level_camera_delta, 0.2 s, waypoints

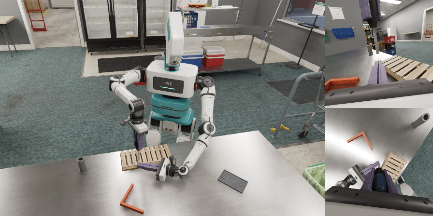R -108 813 859, 0 100 0, -56 0 83, 30. L -104 965 855, -95 12 28, 28 0 96, 2. Base. Camera 1035, 2 55 83, 100 -3 0

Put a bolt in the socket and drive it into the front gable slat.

R500502500500500500470 L501499499500500499499 B500500500
